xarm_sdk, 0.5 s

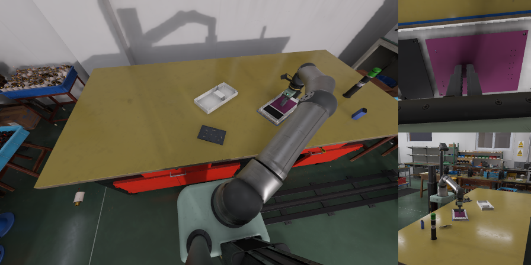R 538 -497 35, 0 0 -100, 48 -88 0, 7. Base. Camera 1 139 644, 55 -9 -83, -16 -99 0
arm.set_servo_cartesian([537.9, -497.2, 35.1, 179.8, -0.1, 28.6])
arm.set_gripper_position(51)
base.move(0.0, 0.0, 0.0)

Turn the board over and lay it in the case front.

arm.set_servo_cartesian([537.9, -497.3, 31.1, 179.8, -0.1, 28.5])
arm.set_gripper_position(159)
base.move(0.0, -0.2, 0.0)
